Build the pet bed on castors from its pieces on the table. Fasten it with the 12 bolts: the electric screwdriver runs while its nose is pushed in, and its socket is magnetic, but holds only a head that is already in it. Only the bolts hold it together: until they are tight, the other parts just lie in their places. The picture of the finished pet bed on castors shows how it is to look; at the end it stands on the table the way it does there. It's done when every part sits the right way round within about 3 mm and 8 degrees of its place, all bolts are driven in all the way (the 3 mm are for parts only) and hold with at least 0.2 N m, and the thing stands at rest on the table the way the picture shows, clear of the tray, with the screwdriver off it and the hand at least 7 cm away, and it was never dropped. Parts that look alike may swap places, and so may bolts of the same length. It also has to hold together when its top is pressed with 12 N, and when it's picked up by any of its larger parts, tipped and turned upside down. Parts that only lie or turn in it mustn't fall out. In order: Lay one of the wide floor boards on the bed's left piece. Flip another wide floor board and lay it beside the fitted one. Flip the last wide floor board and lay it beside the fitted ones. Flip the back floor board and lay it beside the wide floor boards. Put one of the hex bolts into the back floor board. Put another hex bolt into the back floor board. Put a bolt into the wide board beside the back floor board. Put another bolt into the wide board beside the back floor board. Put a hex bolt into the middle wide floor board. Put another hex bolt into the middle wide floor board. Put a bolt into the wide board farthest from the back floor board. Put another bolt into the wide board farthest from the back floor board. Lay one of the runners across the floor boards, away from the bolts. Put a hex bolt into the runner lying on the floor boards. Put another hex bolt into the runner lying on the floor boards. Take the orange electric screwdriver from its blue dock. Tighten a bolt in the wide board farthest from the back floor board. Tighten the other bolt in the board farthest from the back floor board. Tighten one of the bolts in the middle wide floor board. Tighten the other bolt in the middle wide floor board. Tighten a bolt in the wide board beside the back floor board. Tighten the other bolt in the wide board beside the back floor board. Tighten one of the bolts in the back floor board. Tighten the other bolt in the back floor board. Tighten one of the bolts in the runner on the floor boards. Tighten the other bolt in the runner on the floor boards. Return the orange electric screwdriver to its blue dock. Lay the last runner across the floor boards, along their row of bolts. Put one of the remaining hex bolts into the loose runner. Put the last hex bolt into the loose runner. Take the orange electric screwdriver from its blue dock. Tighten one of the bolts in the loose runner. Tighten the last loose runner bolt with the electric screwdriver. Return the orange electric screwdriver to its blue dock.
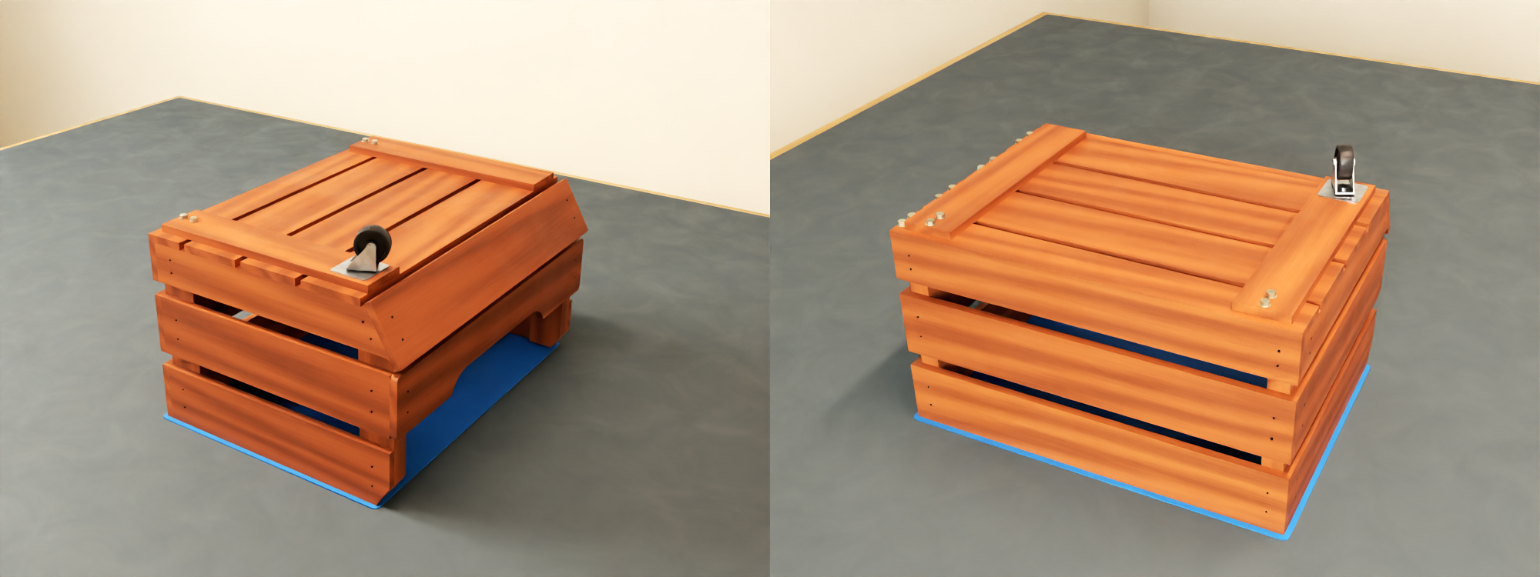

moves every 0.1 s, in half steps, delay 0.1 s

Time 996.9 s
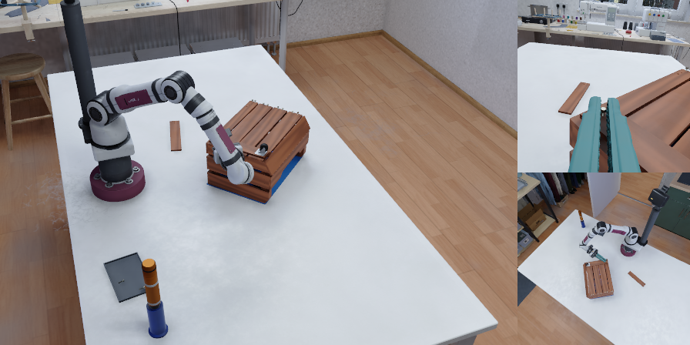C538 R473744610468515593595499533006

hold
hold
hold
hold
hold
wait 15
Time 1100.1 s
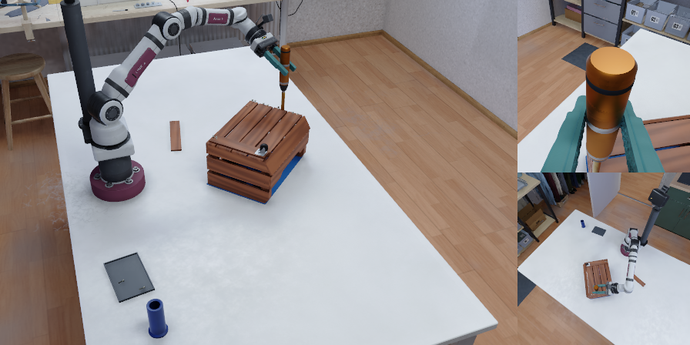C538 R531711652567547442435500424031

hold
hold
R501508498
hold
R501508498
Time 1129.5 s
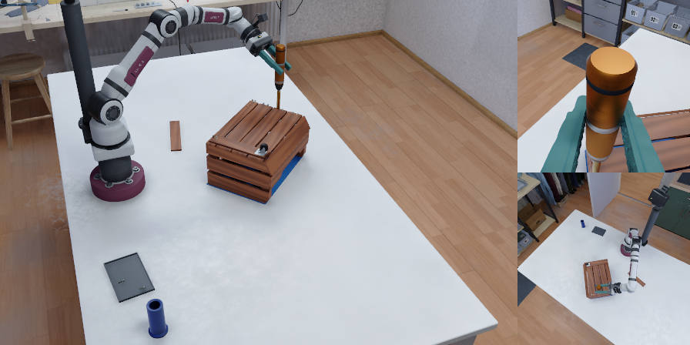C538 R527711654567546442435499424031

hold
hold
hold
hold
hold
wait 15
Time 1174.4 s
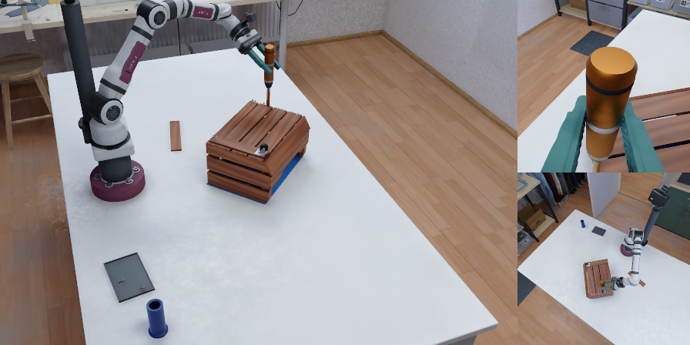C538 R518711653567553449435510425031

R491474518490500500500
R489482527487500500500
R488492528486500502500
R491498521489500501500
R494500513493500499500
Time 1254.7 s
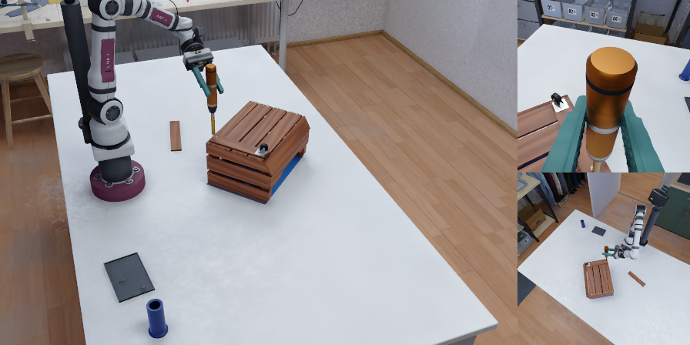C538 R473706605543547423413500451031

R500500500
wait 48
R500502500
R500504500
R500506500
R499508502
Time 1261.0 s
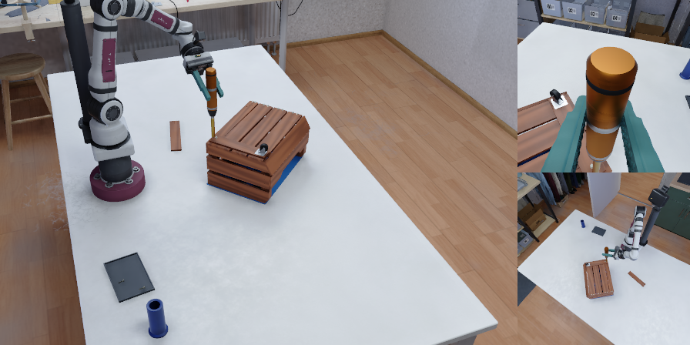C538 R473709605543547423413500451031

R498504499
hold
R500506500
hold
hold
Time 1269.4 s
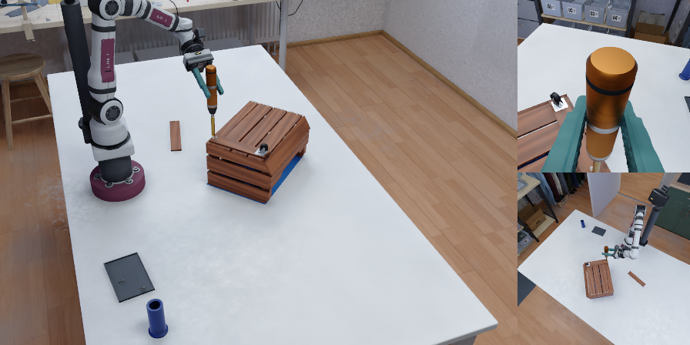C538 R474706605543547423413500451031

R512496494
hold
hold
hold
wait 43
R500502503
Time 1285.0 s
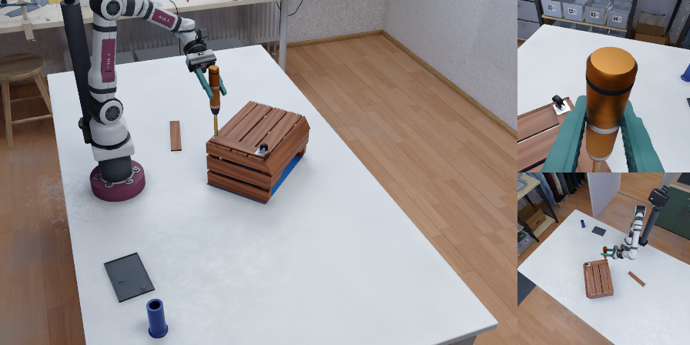C538 R475706604543547423413500451031

R500508500
R498508499
R498508499
hold
R500504500499500502500
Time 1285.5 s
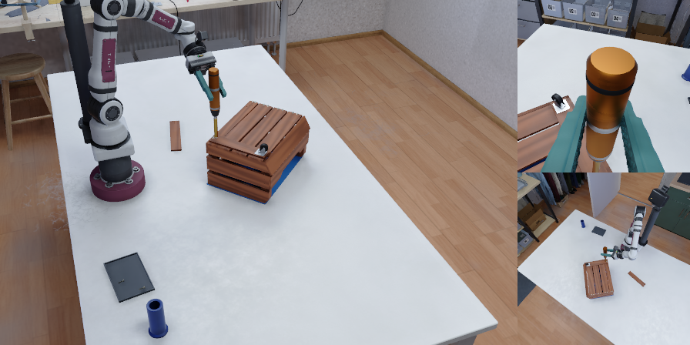C538 R475708604543547423413501451031

hold
R500504500
hold
R498506499
hold
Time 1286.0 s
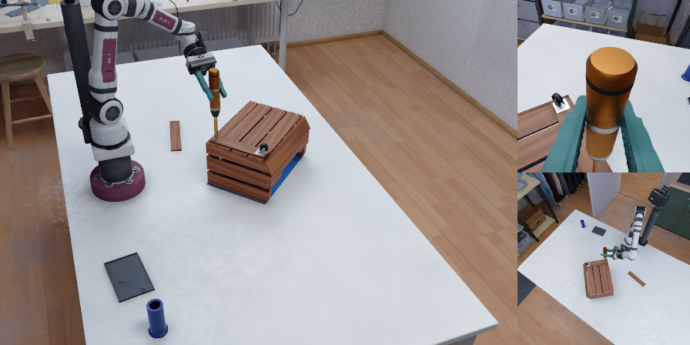C538 R475708604543547423413500451031

hold
hold
R500504500
R500506500
hold
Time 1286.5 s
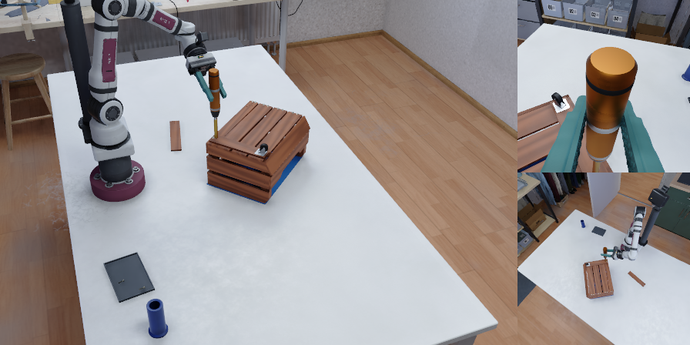C538 R475709604543547423413500451031

hold
R498504499
hold
R500506497
hold
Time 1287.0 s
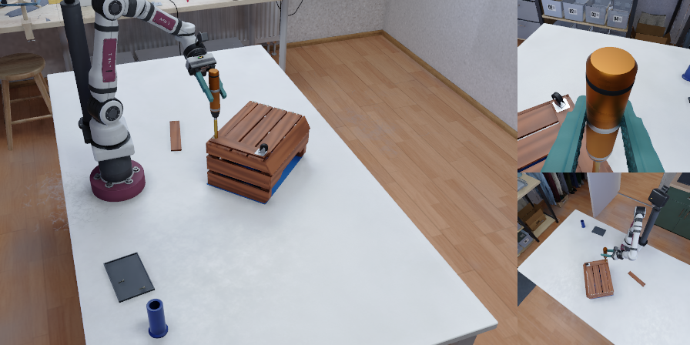C538 R475709604543547423413500451031

hold
hold
R498504499
R498506499
hold
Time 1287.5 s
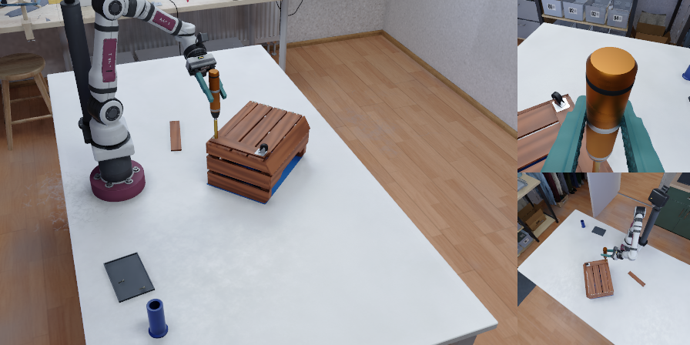C538 R475709604543547423413500451031

hold
hold
hold
hold
R498506499
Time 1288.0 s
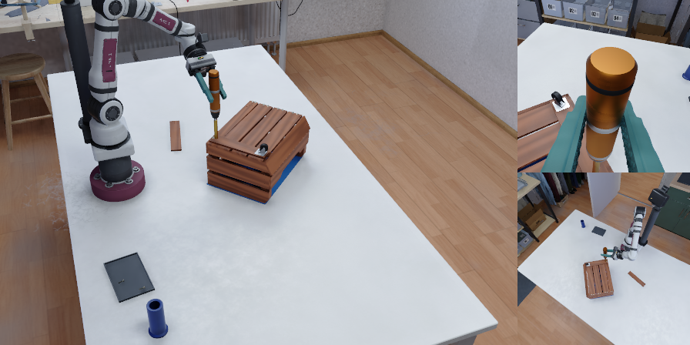C538 R475709604543547423413500451031

hold
hold
hold
R501506498
hold
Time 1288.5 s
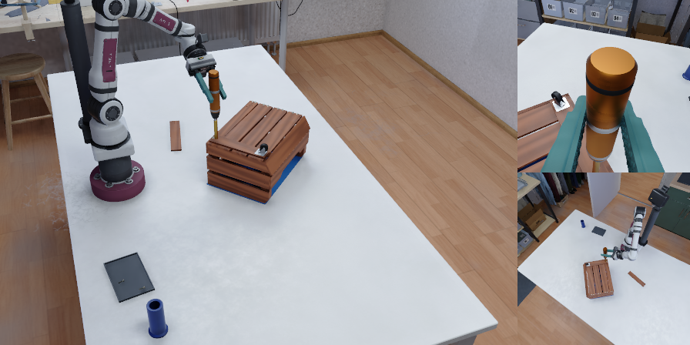C538 R475710604543547423413500451031

hold
R498504499
hold
R498506499
hold
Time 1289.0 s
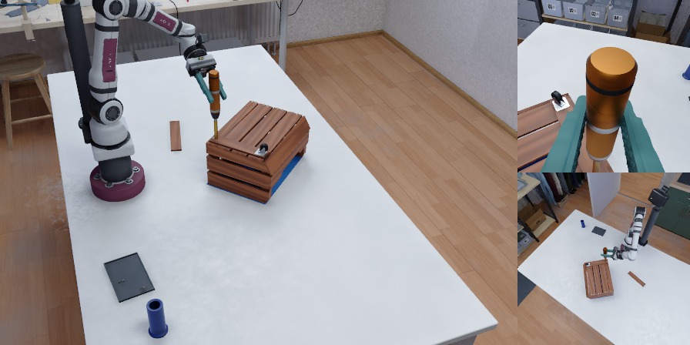C538 R475710604543547423413500451031

hold
hold
hold
hold
hold
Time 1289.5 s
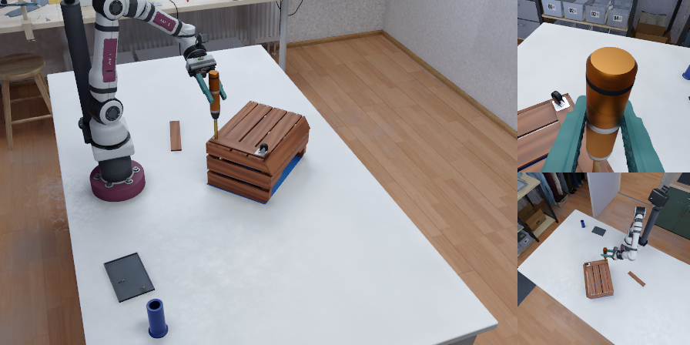C538 R475710604543547423413500451031

hold
hold
hold
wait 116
R498500499
R498488499
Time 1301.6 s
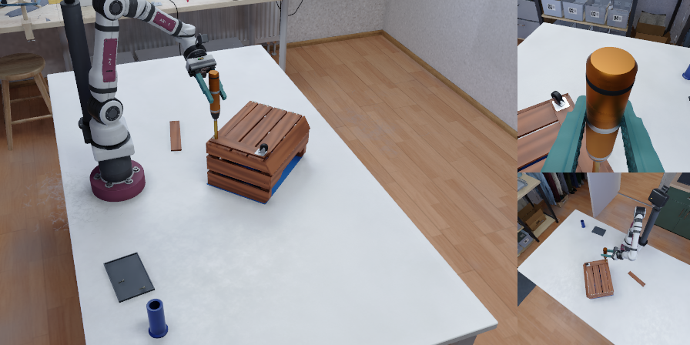C538 R475710604543547423413500451031

R502472491500504500500
R503454477500510500500
R505448453499514502500
R506464425498516499500
R508480404498516499500
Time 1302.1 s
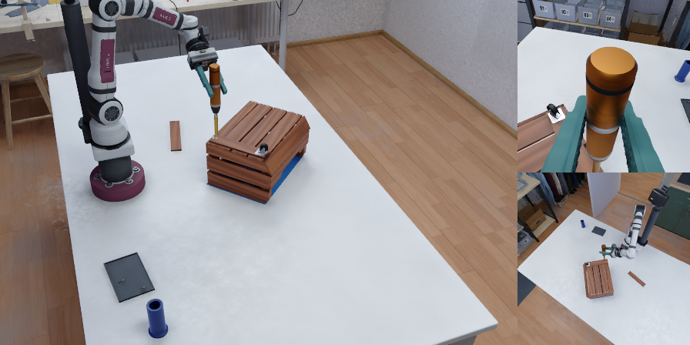C538 R476702599538548421410500456031

R508490394498514499500
R506496393498512499500
R502500394498510499500
R501502396498510499500
R498504396500508500500
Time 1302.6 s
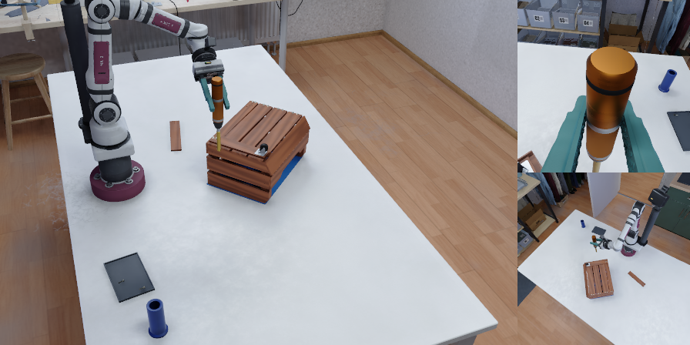C538 R478700570528548417405500468031

R496506397499508502500
R490508400497508500500
R487510400498508499500
R487510398500508500500
R486510396500508500500
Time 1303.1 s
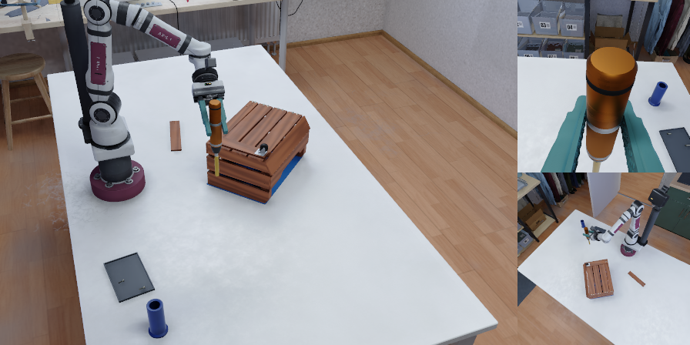C538 R477703545522547415403500475031

R486512396
R482512398498506499500
R476512399497508500500
R473512399500508500500
R469514401500506500500
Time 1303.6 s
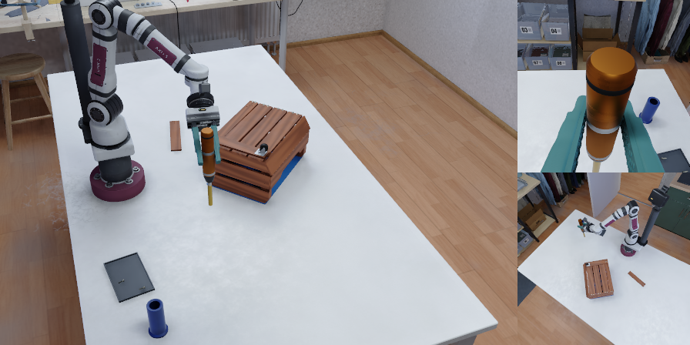C538 R473706516517547413402500481030

R466514401500506500500
R463514402497506500500
R461514402497508500500
R457514407500508500500
R451516407500508500500
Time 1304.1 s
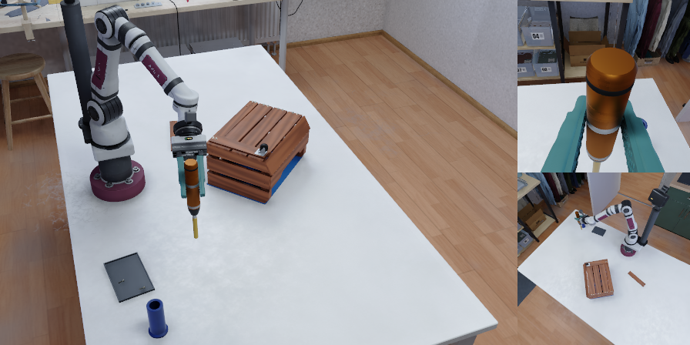C538 R465710492512547413401500486031

R447518409499508502500
R445522412497508500500
R442522418498508499500
R442528423500510500500
R442538425500512500500
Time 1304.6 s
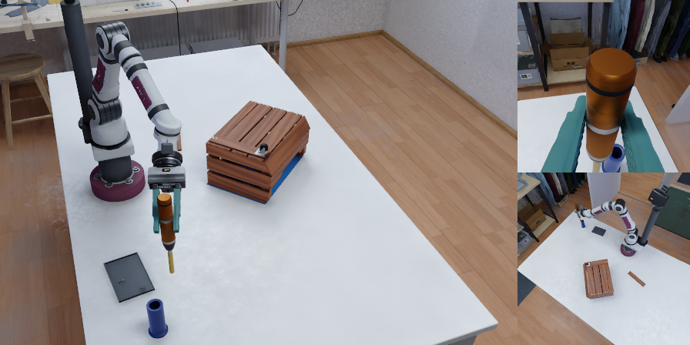C538 R452715469506547412400500493031

R453548440500512500500
R477558468500508500500
R493566492
R500570500
R502570501
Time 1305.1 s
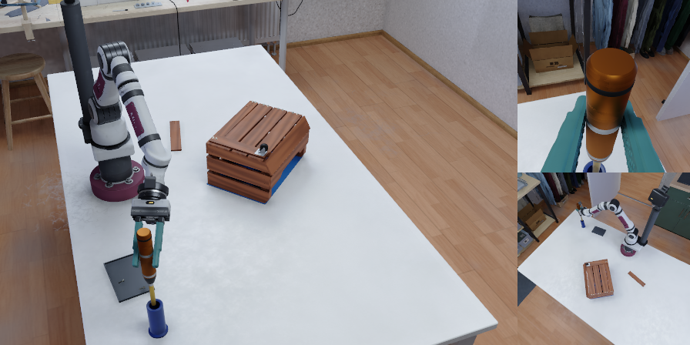C538 R443728456499547412400500501031

R502566501
R502558501
R499544502
R499528502
hold
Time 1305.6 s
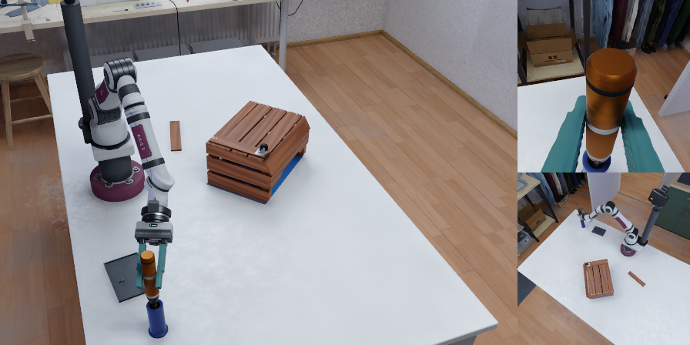C538 R443744456499547412400500501031

hold
hold
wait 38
R502502501
R503506500
R503508500
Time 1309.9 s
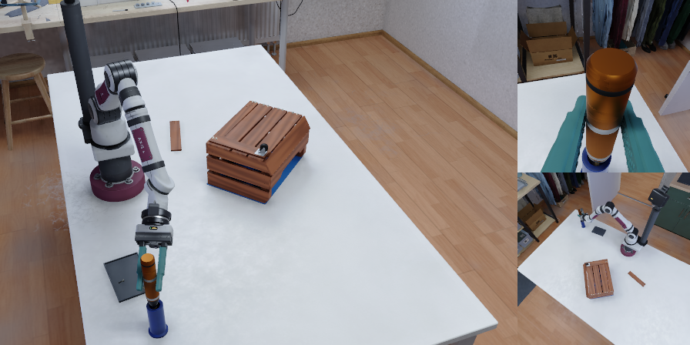C538 R443746456499548412400500501031

R501506498
R500506500
R500508500
R500508500
R500506500
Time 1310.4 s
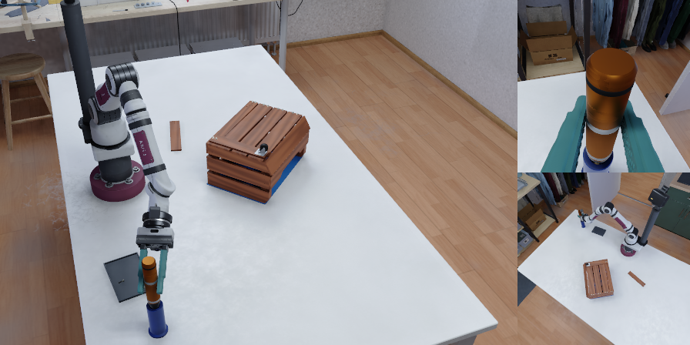C538 R443748456499548412400500501031

R500506500
R500506503
hold
R502502501500500500500
hold
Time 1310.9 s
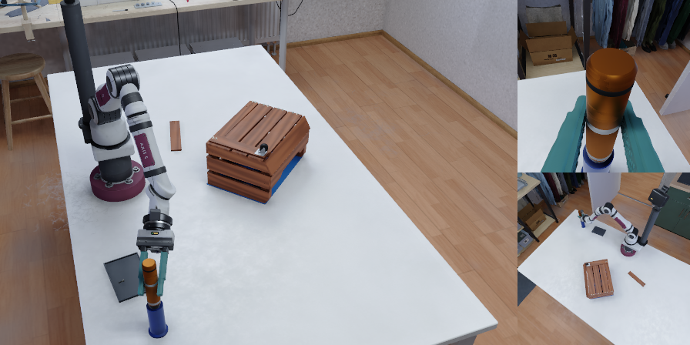C538 R443750456499547412400500501031

hold
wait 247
R500504500501500498525
hold
hold
hold
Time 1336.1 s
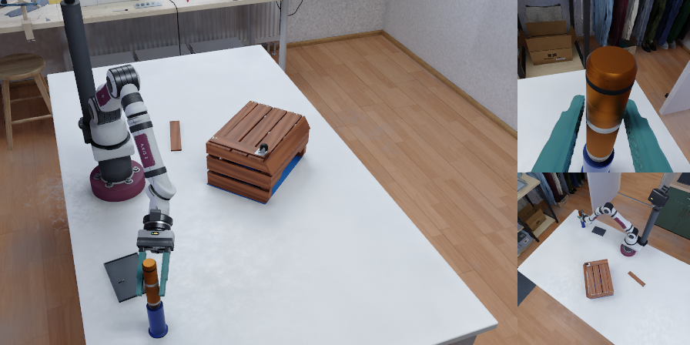C538 R444750456499547412400500501047

hold
hold
R499496507
R500488523
R502478542
R503468564
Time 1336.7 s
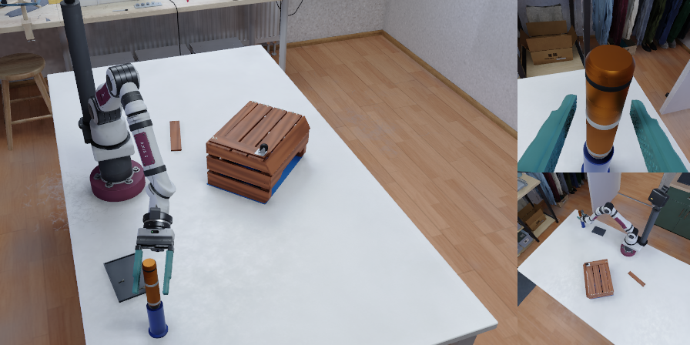C538 R443749458499547412400500501056

R502462571502506497500
R504460559506518492500
R508466545513526487500
R517474537515532484500
R528480538515534481500
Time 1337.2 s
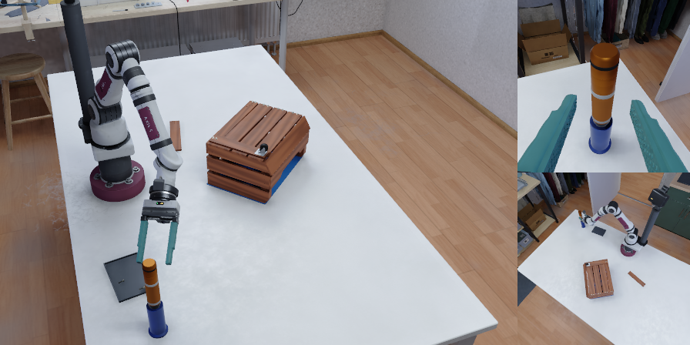C538 R445739474492552415401506514056

R538484546515534481500
R545486556517534482500
R549488567517534482500
R553488578517534482500
R558490585515532481500
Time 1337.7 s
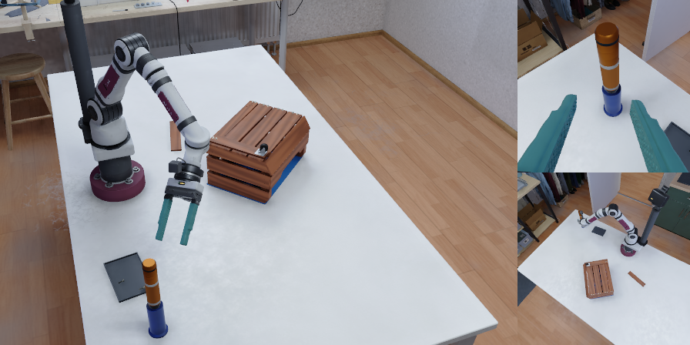C538 R455735488477565428412518544056

R560492591515532481500
R558492597515532484500
R555492601515532484500
R551496602515532484500
R544500605515530484500
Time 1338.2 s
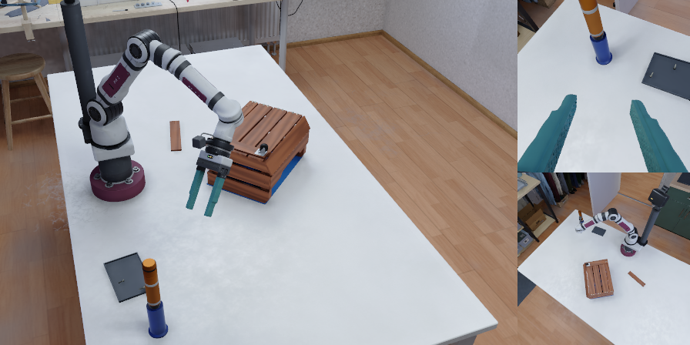C538 R468733510470576443428522566056

R540502606514530483500
R538502610514530483500
R534504614515530484500
R530506616515532484500
R524504614515532484500
